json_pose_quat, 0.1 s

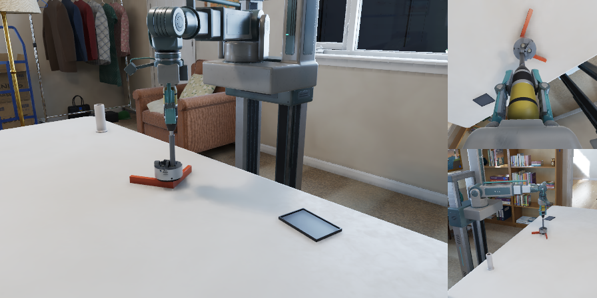R 562 225 195, -1 -1 -100, -61 -79 1, 34. Base. Camera 1104 983 405, -66 -68 -31, -72 69 0
{"arm": {"position": [0.562, 0.225, 0.195], "rotation": [0.005, 0.946, -0.324, -0.003], "gripper": 0.034}, "base": [0.000, 0.000, 0.000]}

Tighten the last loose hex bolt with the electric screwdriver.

{"arm": {"position": [0.561, 0.226, 0.189], "rotation": [0.005, 0.946, -0.324, -0.005], "gripper": 0.020}}
